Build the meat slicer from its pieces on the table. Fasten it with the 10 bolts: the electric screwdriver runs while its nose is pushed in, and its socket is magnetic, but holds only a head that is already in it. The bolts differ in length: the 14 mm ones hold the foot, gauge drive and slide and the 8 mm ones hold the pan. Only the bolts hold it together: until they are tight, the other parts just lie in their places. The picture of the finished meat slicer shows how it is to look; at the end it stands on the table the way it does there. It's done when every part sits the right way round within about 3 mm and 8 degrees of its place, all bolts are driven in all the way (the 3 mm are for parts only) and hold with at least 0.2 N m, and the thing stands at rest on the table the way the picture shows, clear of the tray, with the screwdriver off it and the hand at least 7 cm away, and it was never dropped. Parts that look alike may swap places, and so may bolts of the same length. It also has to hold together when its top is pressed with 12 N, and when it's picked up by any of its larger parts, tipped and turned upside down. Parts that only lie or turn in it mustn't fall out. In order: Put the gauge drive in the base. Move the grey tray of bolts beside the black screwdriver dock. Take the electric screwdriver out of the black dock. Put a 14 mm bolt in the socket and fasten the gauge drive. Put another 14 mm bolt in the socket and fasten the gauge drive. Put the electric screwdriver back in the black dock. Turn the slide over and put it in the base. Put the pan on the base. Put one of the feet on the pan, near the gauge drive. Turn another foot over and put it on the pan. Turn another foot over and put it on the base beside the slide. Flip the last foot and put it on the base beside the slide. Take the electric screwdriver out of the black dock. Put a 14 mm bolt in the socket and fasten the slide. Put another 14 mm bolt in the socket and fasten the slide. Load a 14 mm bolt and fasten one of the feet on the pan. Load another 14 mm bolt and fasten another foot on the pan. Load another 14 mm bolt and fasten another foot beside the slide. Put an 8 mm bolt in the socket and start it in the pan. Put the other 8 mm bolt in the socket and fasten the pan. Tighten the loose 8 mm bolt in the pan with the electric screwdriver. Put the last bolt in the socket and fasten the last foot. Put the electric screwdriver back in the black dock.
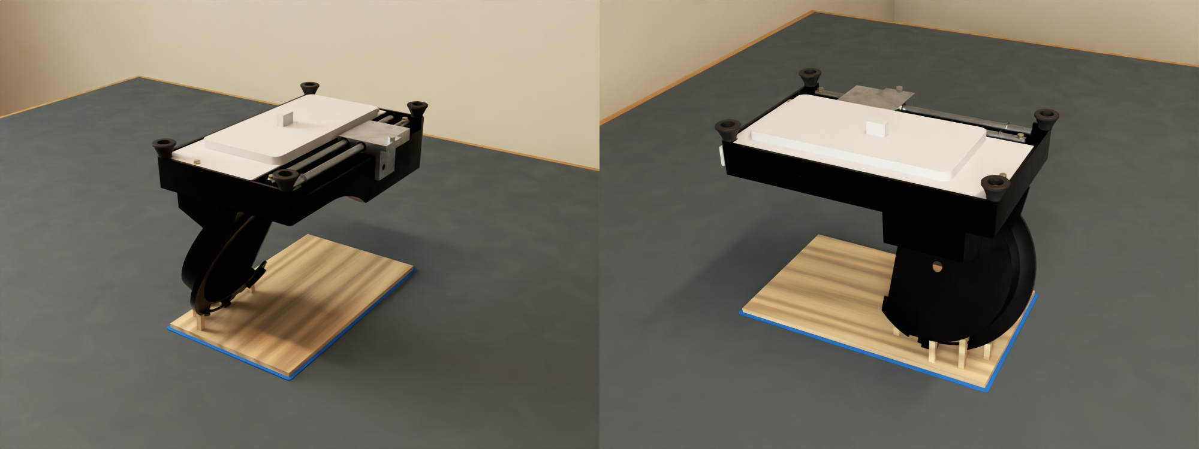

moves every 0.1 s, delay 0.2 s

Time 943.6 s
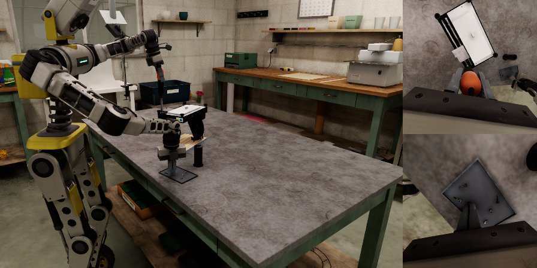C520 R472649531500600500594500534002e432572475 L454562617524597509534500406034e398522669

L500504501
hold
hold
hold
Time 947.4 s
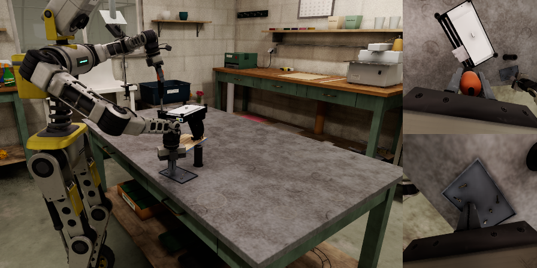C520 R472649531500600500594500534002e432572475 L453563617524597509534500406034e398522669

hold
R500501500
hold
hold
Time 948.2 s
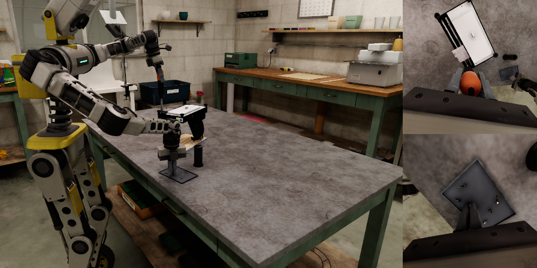C520 R472649531500600500594500534004e433572475 L453563617524597509534500406034e398522669

R500501502
hold
R499501503
R499501502501500501495
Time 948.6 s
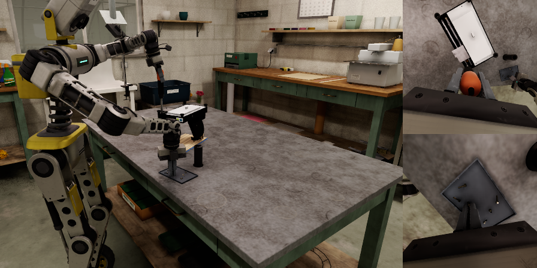C520 R472649531500600500594500534004e433572475 L453563617524597509534500406034e398522669

hold
R500501501500500500500
hold
hold
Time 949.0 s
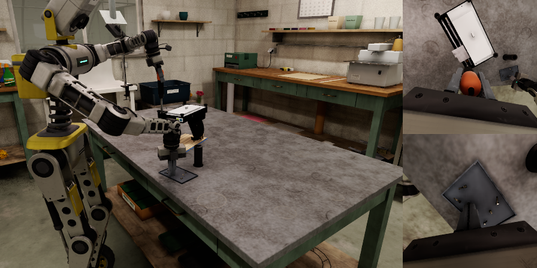C520 R472649532499600501594500533002e432572475 L453563617524597509534500406034e398522669

hold
hold
hold
hold
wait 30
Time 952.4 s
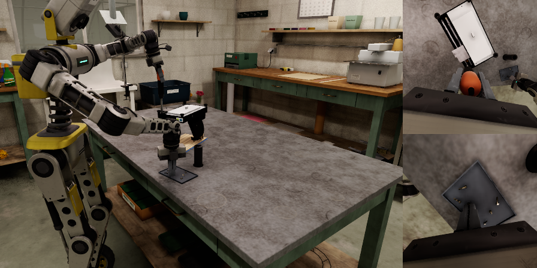C520 R472649532500600500594500534002e433572475 L453563617524597509534500406034e398522669

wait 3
R500500500
R500498500 L500502500
R500493500 L500499500
R500487501501501501500 L500494500
R499484502504501502500 L501489500
R497484503509502503500 L500480500
R495485504516504505500 L500476498
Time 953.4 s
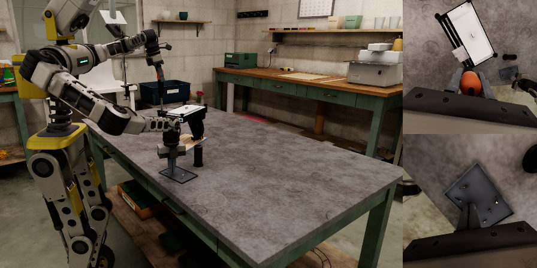C520 R471647532499600501594501533002e433571474 L454562617524597509534500406034e398522669

R493488506521505506500 L500477496
R493490507525506507500e484507474 L501482491
R492491507527507507500 L502489482
R493491507528507507500 L504499472
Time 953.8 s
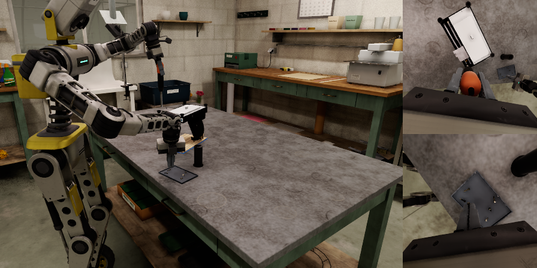C520 R469640534493597523596500528002e430572466 L454553616523597509534500406034e400519667

R493490507529506506500 L505509463
R494489507529507505500 L506515457
R495489505528507504500 L507516455e533493473
R495488504528507503500 L507515455
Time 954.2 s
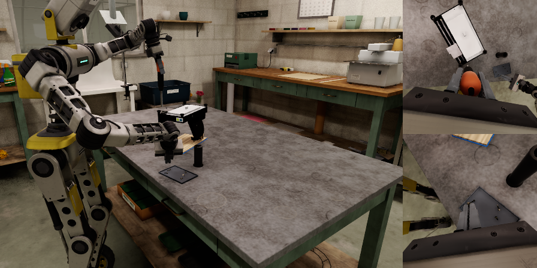C520 R466635537488578562598501518002e420577456 L455552604524597509534500406034e410516662

R495487504528507503500 L507515455
R495487504527506502500 L506515455
R496489504525505501500 L506514456
R497491502520505501500 L506514457e523499463
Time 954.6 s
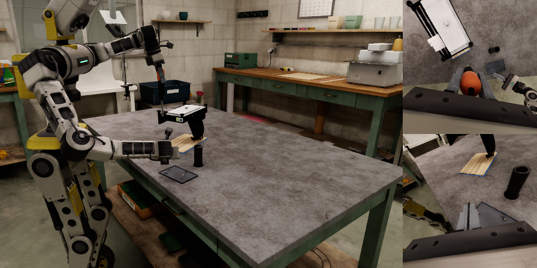C520 R464630539493544590600500507002e408586454 L459559584523597509534501406034e425514648

R498494501513503500500 L505514457
R499496501507502500500 L505514456
L506515455
L506514457
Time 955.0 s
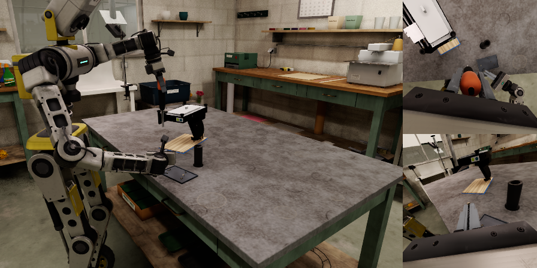C520 R463626540500515599600500500002e401593458 L461566565523597509534501406034e436514631

L506511461
L505508469e506502470
L503505480
L502502489
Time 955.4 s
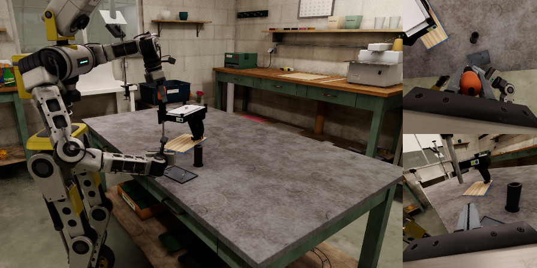C520 R463625540501513599600501499002e401593458 L464573546523597509534501406034e442517613

hold
hold
hold
hold
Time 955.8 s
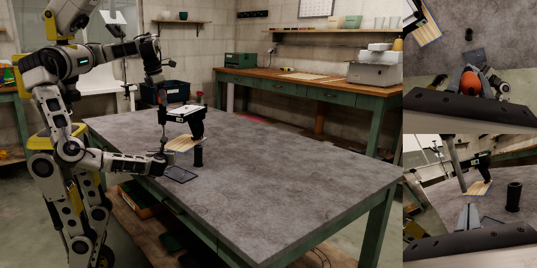C520 R463625540501513599600501499002e401593458 L465574540524597509534500406034e443517607

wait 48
L500500500
L500504500
L499509500
L499511500
L500510500
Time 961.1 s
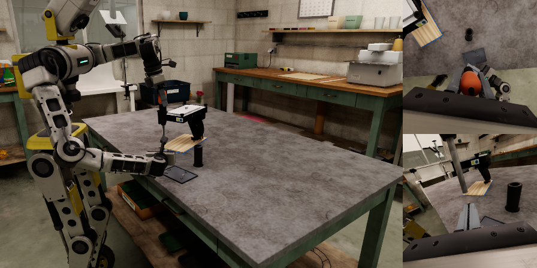C520 R463625540501513599600501499002e401593458 L465575540524597509534500406034e443518607

L500506500
L499503500
R499499500 L499503500
L500503500
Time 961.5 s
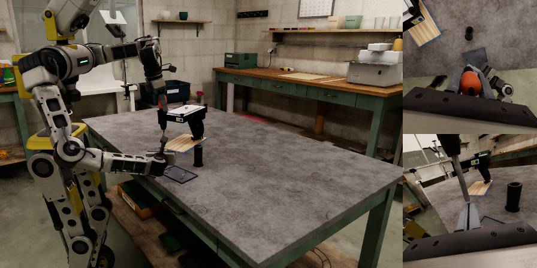C520 R463625540501513599600501499002e401593458 L465580540524597509534500406034e444520607

L500502500
L500501500
hold
hold
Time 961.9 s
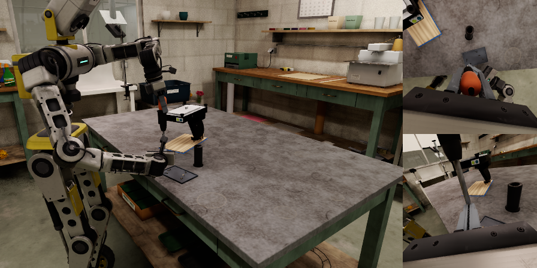C520 R463625540501513599600501499002e400593458 L465581540523597509534500406034e444521607

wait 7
R500499500501500500500
hold
hold
hold
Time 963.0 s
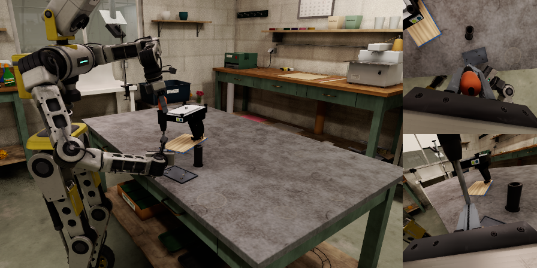C520 R463625540501513599600501499002e400593458 L465581540524597509534500406034e444521607

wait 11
L500500500500503500500
L500500500500508500500
L500500499500515500500
L500501498500522500500
L500501498500526500500e499499510
